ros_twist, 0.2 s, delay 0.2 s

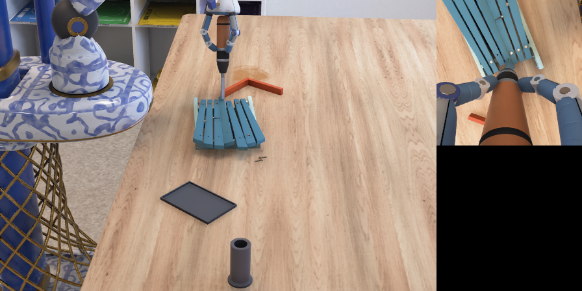R 396 234 178, -1 -33 -94, -68 69 -24, 29, tips 0 -25 146, 18 10 144, -18 13 144. Base. Camera 531 -1639 903, -7 87 -48, 100 8 0

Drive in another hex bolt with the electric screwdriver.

twist: {linear: {x: 0.000, y: 0.000, z: 0.000}, angular: {x: 0.00, y: 0.00, z: 0.00}}
gripper: {position: 0.014}
thumb: {thumb_x: 0.000, thumb_y: 0.000, thumb_z: 0.000}
index: {index_x: 0.000, index_y: 0.000, index_z: 0.000}
middle: {middle_x: 0.000, middle_y: 0.000, middle_z: 0.000}
cmd_vel: {linear: {x: 0.000, y: 0.000}, angular: {z: 0.00}}
